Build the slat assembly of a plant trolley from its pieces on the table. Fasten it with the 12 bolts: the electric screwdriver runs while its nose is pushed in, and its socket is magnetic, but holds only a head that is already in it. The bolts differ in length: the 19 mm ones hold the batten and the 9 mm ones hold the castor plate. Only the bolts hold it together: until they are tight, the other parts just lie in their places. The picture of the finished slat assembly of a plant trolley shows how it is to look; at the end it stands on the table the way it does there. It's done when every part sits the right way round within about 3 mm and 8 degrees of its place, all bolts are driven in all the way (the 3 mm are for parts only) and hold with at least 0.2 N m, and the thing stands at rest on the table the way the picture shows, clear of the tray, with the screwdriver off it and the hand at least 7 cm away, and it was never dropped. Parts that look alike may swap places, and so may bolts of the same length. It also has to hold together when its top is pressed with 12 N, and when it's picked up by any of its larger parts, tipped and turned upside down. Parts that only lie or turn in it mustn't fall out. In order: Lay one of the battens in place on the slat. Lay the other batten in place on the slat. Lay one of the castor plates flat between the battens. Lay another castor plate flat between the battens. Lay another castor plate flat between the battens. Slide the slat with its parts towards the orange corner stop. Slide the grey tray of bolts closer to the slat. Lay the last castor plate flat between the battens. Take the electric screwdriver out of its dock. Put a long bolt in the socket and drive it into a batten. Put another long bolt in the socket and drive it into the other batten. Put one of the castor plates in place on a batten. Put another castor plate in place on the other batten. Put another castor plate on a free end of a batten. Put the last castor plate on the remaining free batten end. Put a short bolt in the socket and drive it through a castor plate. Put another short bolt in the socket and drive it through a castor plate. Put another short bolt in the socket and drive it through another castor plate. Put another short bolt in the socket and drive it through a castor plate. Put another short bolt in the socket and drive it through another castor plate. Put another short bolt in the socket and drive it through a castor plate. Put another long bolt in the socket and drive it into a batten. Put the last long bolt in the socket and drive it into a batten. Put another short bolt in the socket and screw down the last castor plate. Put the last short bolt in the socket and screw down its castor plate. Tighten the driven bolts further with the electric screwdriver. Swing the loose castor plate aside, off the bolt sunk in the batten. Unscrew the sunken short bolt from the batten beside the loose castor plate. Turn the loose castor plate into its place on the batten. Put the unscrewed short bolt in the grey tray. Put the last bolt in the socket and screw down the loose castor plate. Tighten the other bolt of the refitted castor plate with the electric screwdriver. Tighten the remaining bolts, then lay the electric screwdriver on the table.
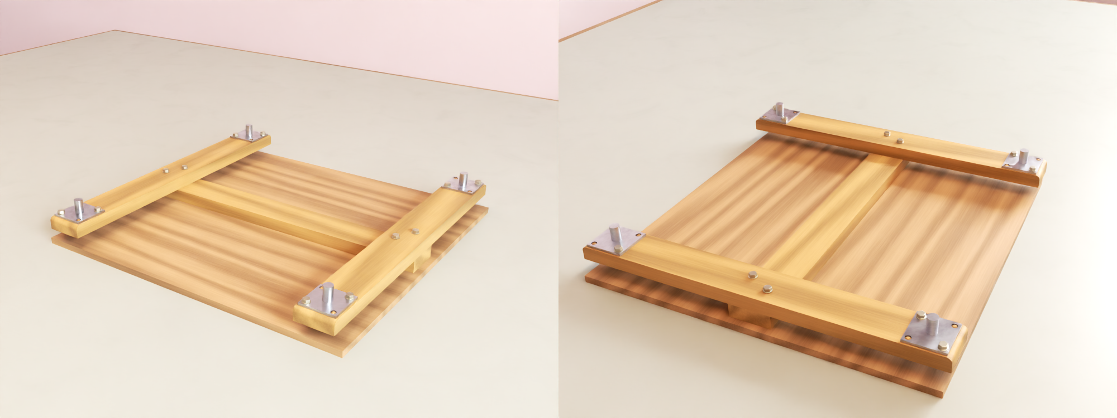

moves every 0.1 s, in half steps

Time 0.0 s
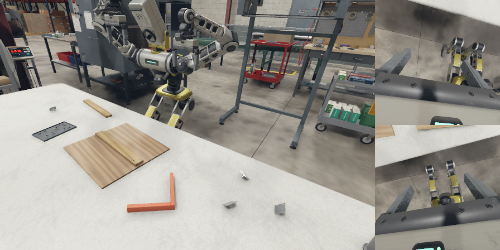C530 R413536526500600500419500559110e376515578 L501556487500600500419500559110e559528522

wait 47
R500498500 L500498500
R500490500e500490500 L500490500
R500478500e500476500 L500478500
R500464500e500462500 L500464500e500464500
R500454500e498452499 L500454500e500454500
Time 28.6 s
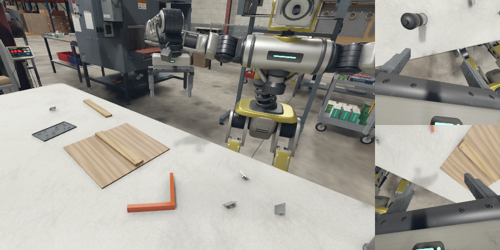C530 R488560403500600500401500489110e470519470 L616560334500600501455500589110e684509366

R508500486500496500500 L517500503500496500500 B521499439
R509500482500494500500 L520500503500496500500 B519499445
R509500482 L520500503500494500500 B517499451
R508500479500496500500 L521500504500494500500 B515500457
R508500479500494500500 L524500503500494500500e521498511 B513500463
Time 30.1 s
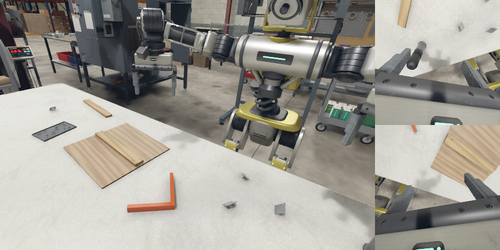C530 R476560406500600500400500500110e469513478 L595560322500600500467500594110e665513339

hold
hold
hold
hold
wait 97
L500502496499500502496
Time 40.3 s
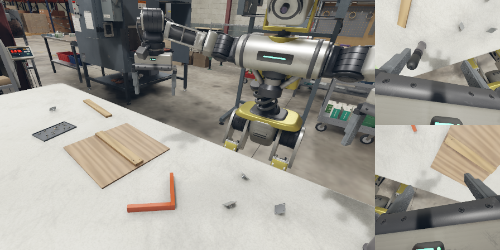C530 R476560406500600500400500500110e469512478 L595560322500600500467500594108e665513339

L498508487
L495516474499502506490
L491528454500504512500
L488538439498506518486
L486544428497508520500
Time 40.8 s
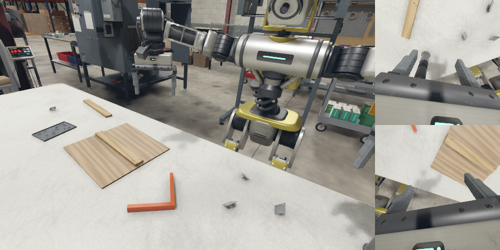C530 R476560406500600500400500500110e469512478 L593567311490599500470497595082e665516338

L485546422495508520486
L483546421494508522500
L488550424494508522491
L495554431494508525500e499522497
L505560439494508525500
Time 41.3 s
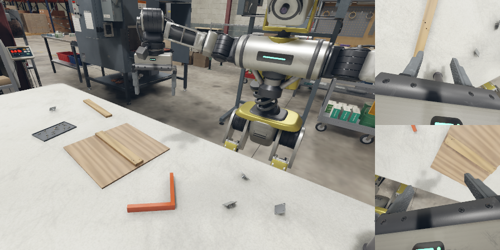C530 R476560406500600500400500500110e469513478 L590581292470595497478496597059e664522337

L516568451491506525500
L526576462491508525500
L531580470490508527500
L531580472491508525503
L532578475494506522500
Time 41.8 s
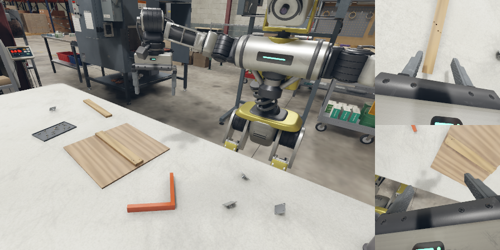C530 R476560406500600500400500500110e469513478 L597601283449586494486498599062e669532339

L524568480494504517495
L515558488495502511500e492522497
L505546496
L501530498
L500518500
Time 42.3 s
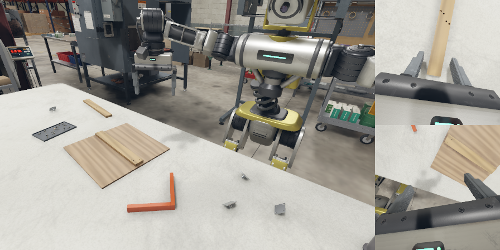C530 R476560406500600500400500500110e469512478 L599613280443582493487500599057e667538339

hold
hold
hold
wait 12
L500502500
L500504500
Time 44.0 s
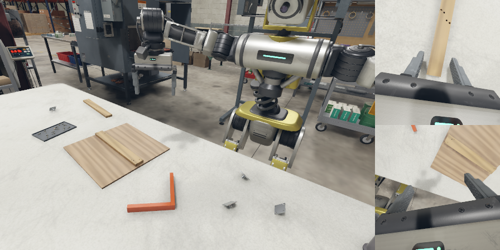C530 R476560406500600500400500500110e469512478 L599614280443582493487500599057e667539339

L499508502
L499516502
L501522503
L501524503
L502520501
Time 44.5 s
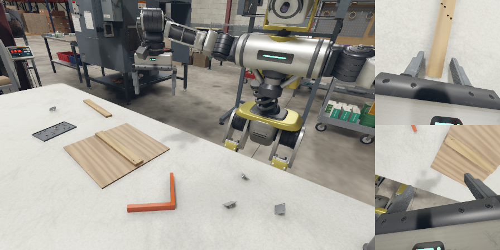C530 R476560406500600500400500500110e469512478 L599618281443582493487500599057e666540338

L502514501500502500500
L500508500
hold
L500500500
L500500500500500500460
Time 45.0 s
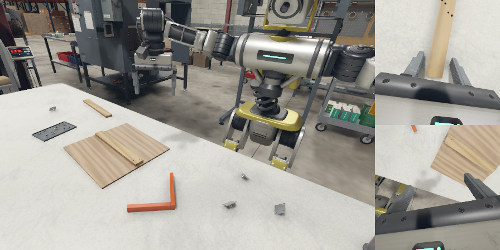C530 R476560406500600500400500500110e469512478 L600620281443582493488500599057e665542338

L500500500500500500460
L500500500500500500460
L502500501500500500490
L502500501500500500490
L500500500500500500490
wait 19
R500500500500500500496
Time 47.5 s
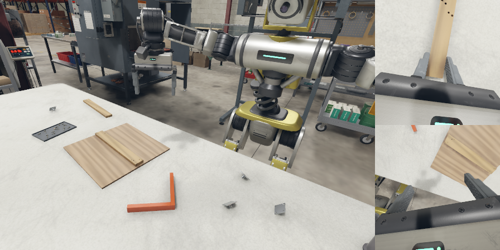C530 R476560406500600500400500500110e469512478 L600620281443582493488500599034e665542338

R502500497497504498500 L500492500
R504502493493512496488 L500482500
R507502488487524490500 L500466500
R511504483482534484487 L499450502
R512504477478544479500 L490442505504498500500
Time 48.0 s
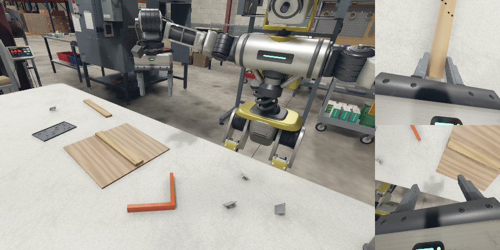C530 R478561404506599491402507516083e469514480 L600614281443582493488500599034e668539339

R514506473474550474487 L480440509511496502500
R516506470473552472500 L466448514520494503500e487478490
R516504470475550468490 L450456521527492502500
R516502470478548463500 L437462527531492503500
R515504472480548460497 L432466531536492503500
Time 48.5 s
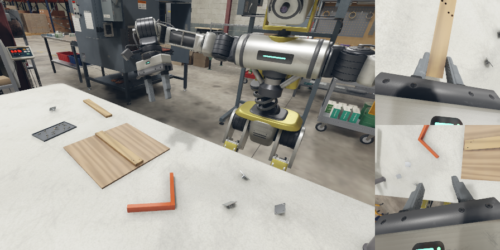C530 R482562396522590463425540552060e470520488 L589601286443582505482481597034e664534336

R515504472481548458500 L431466532537490502500
R515504472482544456500 L427464530537490502500
R517506473482542453500 L427464530536490503500e448494482
R517508473484540450500 L429464531536490503500
R517508473488536448500 L429464531536490503500
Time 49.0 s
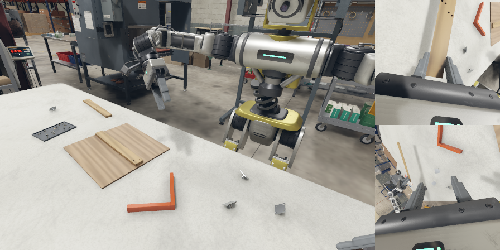C530 R486563389535570438474571565057e472525495 L570592294440576527474450583034e650533331

R514508473489534446500 L426464532536490503500
R512506477489530449500 L426464532537490504500
R510504480491524454500 L428464533536490503500e448516493
R507502485493518465500 L430464534537490502500e453524497
R505500489496510476500e500508500 L433464536537488502500e459528498
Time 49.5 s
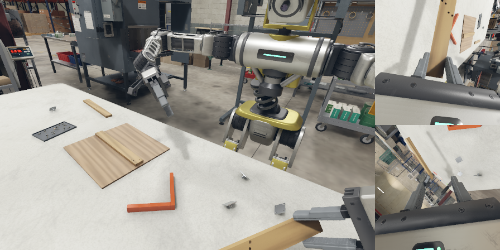C530 R489565383543547423522577559057e472528496 L551582303436563545468426559034e636536329

R503498495498504487500 L439464545536488503500
L447464555536490503500e488524504
R502504501500500500500 L457472570537490504500e506536506
L464474581537490504500
L470476587536490503500e531532507
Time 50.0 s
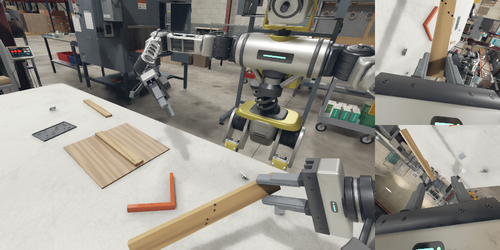C530 R489565382544544421528576558057e472528496 L538574319430544556465410527034e635544330

L473476589537490502500e527536510
L471476588537490502500
R500498500 L471474585536490503500e513540513
L470476587537490504500
L469474584537490504500e507546516
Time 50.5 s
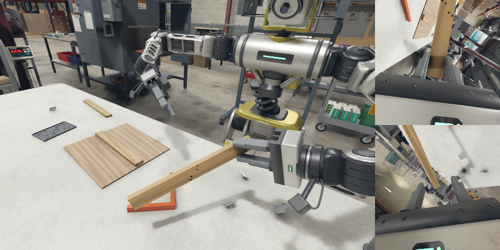C530 R489565382544544421528577558057e472529496 L531568340425526560465406496034e640553333

L469472584537490502500e501546517
L471474585537490502500
L472474586536490503500e496542518
L475476583536490503500
L478478578534492502500
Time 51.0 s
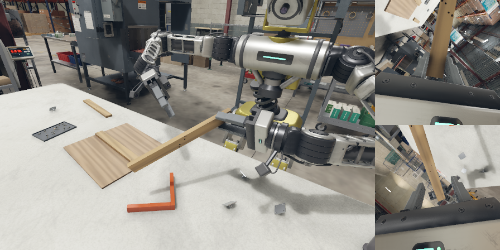C530 R489565382544544421528577558057e472529496 L523561365418503557469414459034e640564338

L480480567531492503500e486538522
L485486552522494502500
L489492533515496502500
L494496517
hold
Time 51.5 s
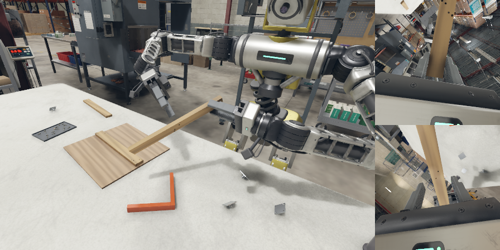C530 R489565382544544421528577558057e472529496 L519557377415491552472423442034e637570341

L499500502500500500500
L500500500
hold
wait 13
R501502498
R505504491
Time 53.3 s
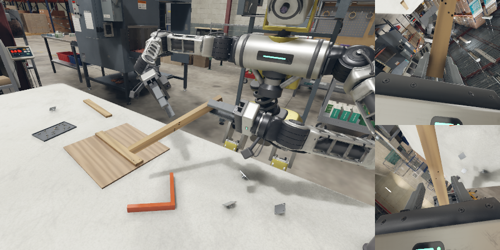C530 R490565382544544421528577558057e472529496 L519557377415492552472423442034e637570341

R511508486
R515514476498502499500
R518516471
R515516472
R513514475
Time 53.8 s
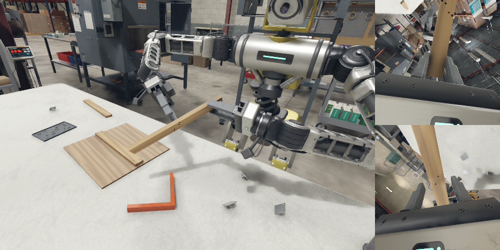C530 R493569375544543421529577557057e470529490 L519557377415492552472423442034e637570341

R512512477
R512510481
R508508486
R504504493
R502502497
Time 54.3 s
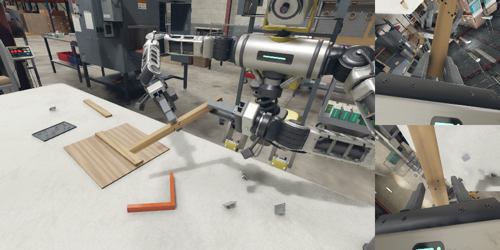C530 R496571371544543421529577557057e468529485 L519557377415492552472423442034e637570341

hold
hold
R500500500500500500460
R500500500500500500460
R500500500500500500460
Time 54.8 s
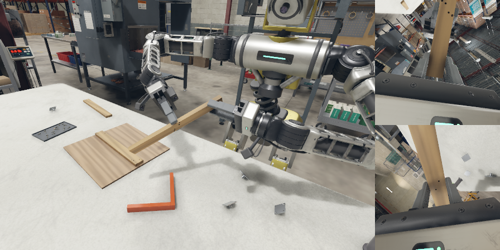C530 R496571371544543421529577557034e468530485 L519557377415492552472424442034e637570341

R500500500500500500490
R500500500500500500490
R500500500500500500490
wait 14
L500500500500500500522
hold
hold
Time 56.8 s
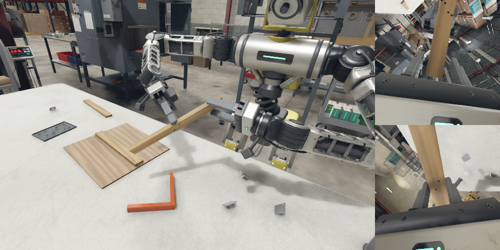C530 R496571371544543421529577557035e468530485 L519557377415492553471424442056e637570341

hold
hold
L507500497
L514500492
L528502485
R499500502 L538504476
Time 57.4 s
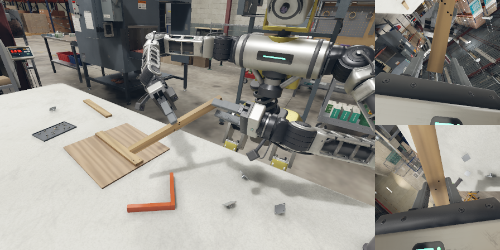C530 R496571371544543421529577557035e468530484 L523558375415492552472424442056e640570341

R491502506503496502500 L543504472
R479506515506494506500 L542504474
R464512527509490512500 L530504481
R451518541511486516500e504490517 L519502488
R436522550515482521500 L509500494e507506507
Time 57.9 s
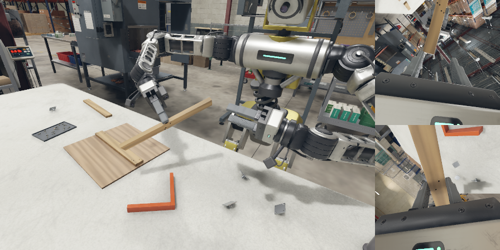C530 R487574378546553428516575565035e469529487 L531558370415492553472423442056e649570344

R428526556516480524500
R425526560518480525500
R425522560519480526500e501488506
R424522559519480526500
R420522557518478525500
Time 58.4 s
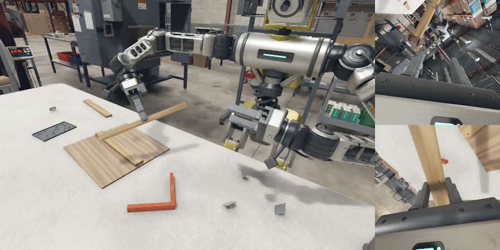C530 R467580394543573447486563576035e470527489 L531558369415492552472423442056e650570345

R419524556518478525500
R419526556519480526500
R420530557519480526500e496492483
R422536558519478526500 Le500504496
R420540557518478528500e495496481
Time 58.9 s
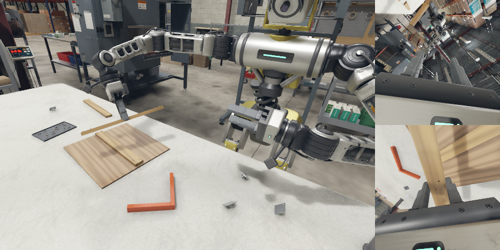C530 R446588410532589468458544580035e469527486 L531559370415492553472423442056e650570344

R419544556518480528500 Le502504497
R419542556516480527500e494494475
R419548558519480526500
R419542556519478526500 L500498500
R420546557519480526500
